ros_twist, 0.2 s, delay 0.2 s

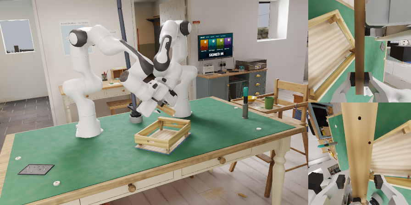R 505 -12 244, 0 71 -70, -1 -70 -71, 56. L 417 7 238, 31 -67 -68, 0 -71 70, 13. Camera 1746 -580 650, -89 37 -27, 40 91 -6

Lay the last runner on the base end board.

right_twist: {linear: {x: -0.004, y: 0.009, z: -0.005}, angular: {x: 0.00, y: 0.00, z: 0.00}}
right_gripper: {position: 0.056}
left_twist: {linear: {x: 0.000, y: 0.000, z: 0.000}, angular: {x: 0.00, y: 0.00, z: 0.00}}
left_gripper: {position: 0.000}
